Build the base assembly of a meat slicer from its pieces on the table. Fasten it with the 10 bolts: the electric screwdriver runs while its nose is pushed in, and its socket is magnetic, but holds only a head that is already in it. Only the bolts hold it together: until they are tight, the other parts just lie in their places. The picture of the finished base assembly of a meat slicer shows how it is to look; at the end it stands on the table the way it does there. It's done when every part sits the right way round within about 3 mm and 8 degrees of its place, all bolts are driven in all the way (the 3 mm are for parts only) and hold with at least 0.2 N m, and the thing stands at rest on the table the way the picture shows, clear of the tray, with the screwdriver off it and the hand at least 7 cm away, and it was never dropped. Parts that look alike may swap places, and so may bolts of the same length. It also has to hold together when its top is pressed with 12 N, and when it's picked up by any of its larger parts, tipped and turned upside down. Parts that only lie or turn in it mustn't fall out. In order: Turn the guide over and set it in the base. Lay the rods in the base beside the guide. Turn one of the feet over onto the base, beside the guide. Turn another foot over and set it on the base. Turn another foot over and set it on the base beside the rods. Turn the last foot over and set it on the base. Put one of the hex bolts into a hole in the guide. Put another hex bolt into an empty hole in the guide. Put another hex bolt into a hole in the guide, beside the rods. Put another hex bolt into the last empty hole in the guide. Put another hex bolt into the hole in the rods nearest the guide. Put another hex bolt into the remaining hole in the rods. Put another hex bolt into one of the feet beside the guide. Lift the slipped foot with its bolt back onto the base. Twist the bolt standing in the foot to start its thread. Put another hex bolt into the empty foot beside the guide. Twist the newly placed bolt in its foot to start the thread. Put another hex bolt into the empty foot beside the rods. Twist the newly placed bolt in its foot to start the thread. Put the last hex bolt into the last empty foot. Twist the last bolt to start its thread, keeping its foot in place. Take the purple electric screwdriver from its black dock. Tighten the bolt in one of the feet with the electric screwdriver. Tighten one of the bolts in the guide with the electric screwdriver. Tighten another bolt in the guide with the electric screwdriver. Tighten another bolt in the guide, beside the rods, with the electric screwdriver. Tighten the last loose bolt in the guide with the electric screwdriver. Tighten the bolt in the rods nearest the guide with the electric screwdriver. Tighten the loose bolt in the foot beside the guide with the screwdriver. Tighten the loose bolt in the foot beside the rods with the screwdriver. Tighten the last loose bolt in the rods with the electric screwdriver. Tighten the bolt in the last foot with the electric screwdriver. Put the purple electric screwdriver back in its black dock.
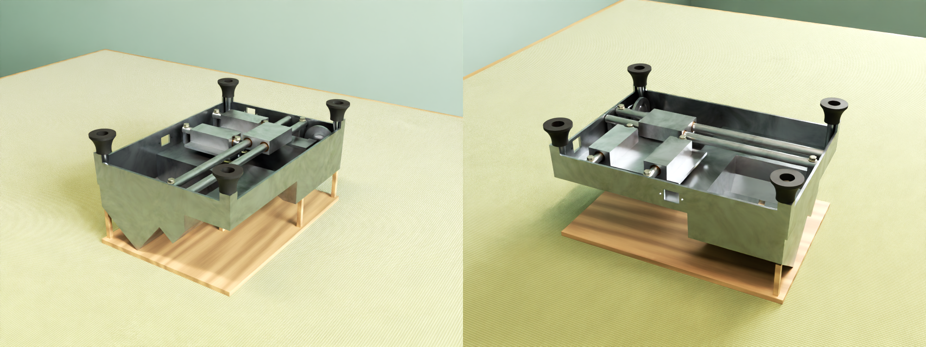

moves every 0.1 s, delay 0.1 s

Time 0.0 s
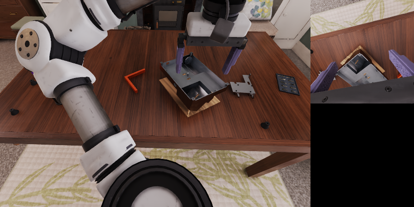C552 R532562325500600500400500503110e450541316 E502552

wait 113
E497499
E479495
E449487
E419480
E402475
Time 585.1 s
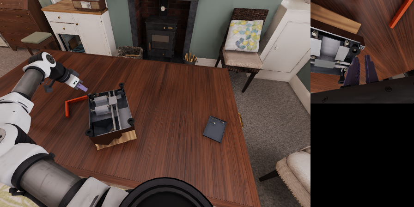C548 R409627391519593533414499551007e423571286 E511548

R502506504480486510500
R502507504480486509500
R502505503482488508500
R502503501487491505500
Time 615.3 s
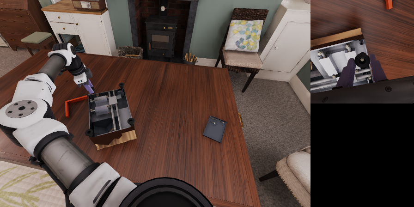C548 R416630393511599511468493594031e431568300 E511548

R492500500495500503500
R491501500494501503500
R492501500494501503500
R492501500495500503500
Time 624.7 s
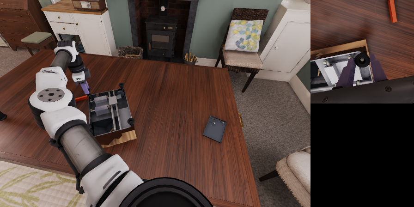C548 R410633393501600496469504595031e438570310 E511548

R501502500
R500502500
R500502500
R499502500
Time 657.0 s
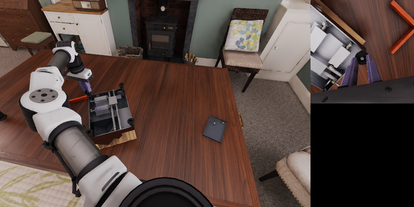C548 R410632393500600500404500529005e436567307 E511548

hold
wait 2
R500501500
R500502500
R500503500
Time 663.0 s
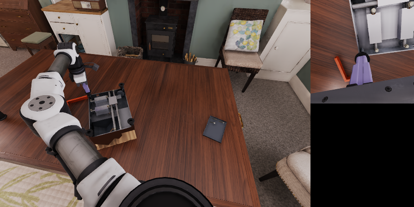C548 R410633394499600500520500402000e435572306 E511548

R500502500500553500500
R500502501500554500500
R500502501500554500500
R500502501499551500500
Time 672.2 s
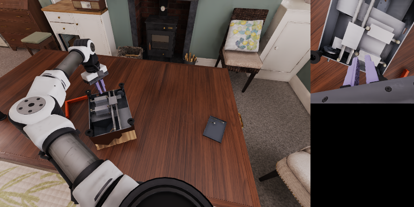C548 R438630388508599491451496413013e432570302 E511548

R555500491496471493500
R555499491497471493500
R556498491498471492500
R556499492498471492500
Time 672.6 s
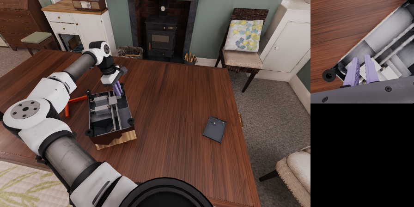C548 R461629384521597493492494401013e430571299 E511548

R555500493499471492500
R555500494500471492500
R553500493501472492500
R552501493502472492500
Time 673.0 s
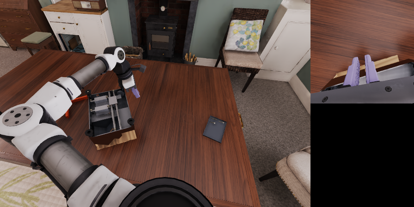C548 R485629381532595503533492406013e428571296 E511548

R552502495502471492500
R552502497503471492500
R551504498504472493500
R549507497505472494500
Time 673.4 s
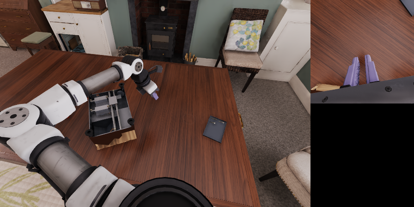C548 R507630379537590522568490427013e428568297 E511548

R549512496505473495500
R548515495506473495500e519499525
R547516496506473495500
R546516496506473496500
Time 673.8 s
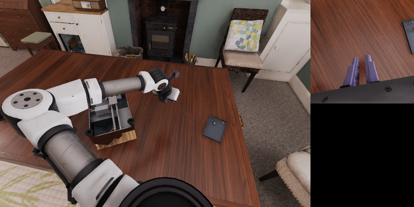C548 R527635378530585542590489458013e436567307 E511548

R545515496507473497500
R545516495508473497500
R546516495507473498500
R547515495507473499500
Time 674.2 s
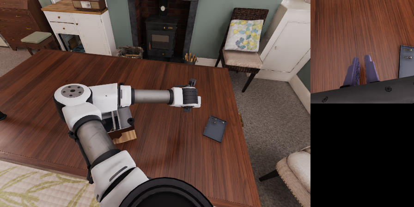C548 R549643375511579561599487499013e455580325 E511548

R546515493507473500500
R545515492507473501500e583522529
R544515492507473502500e590506522
R544515492507473503500e595492514
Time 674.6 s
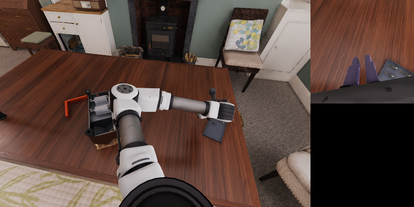C548 R568649372485572568592486536013e490588338 E511548

R544515491506473504500e597488504
R544516490506473504500e595495492
R545515489506474504500
R544515488505475504500
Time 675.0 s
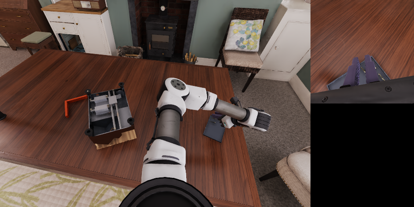C548 R585656369458565563575486565013e530588335 E511548

R539515488503478504500
R534512490503481504500
R527509492502485503500
R519506495501490502500
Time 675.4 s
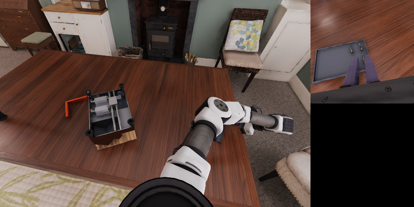C548 R602662364434558548550486586013e558598319 E511548

R510504498501495501500
R503502500501498500500
R500501500
hold
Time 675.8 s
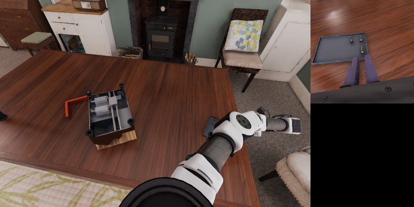C548 R605663363431557545545486588013e564600314 E511548

hold
hold
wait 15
R499500501
R497501502
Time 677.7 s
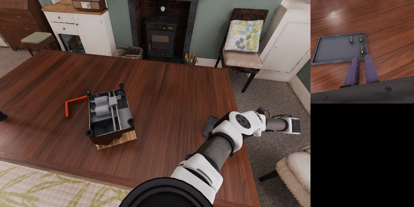C548 R604663363431557545545486588013e563600314 E511548

R493503504
R488505507
R486506509500499500500
R485506509
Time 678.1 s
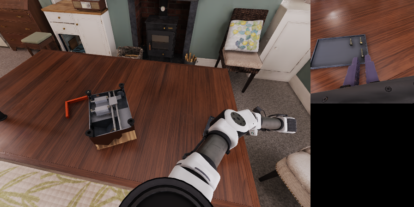C548 R600665366431557544545486588013e560600317 E511548

R488506507
R492505505
R496505503
R497504502
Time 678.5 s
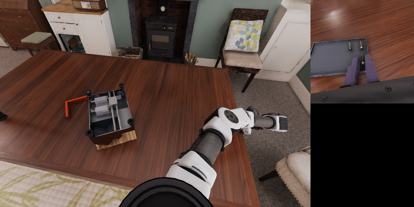C548 R596667368431557544545486588013e557601319 E511548

R498503502
R499502501
R499501500
R499501500500500500487
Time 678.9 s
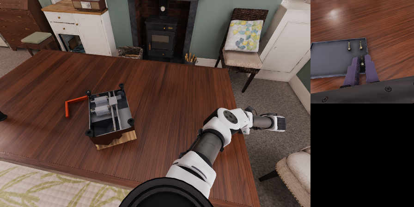C548 R596668369431557544545486588013e556601319 E511548

R500500500
hold
hold
hold
hold
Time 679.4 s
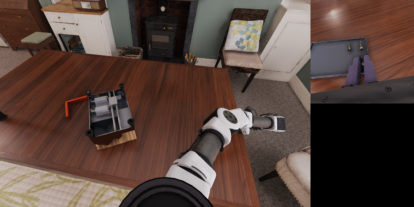C548 R596668369431557544545486588008e556601319 E511548

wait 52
R500498500
R499496500
R495491502499499499500
R490486503499497498500
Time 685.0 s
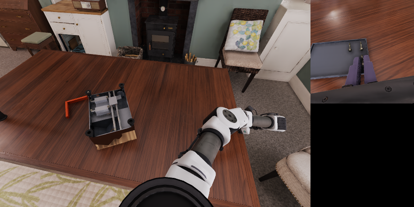C548 R595666369431557544544486589008e555600321 E511548

R479485505498494496500
R467487508498492494500e463483525
R458487511497490493500e458473527
R455487511497489492500e457465525
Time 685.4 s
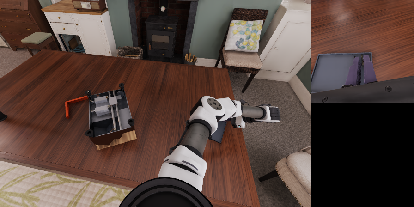C548 R582661372432564535534485593008e540593331 E511548

R454488510497489492500e457463521
R453488511497489492500
R452488511497488491500e449479513
R452489511497488491500
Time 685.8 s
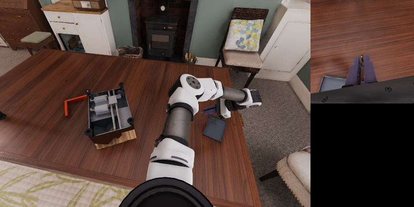C548 R560653377437575520514486598008e520578338 E511548

R453488511498489491500
R453486512498490491500
R454486511499490491500
R455489510499489491500
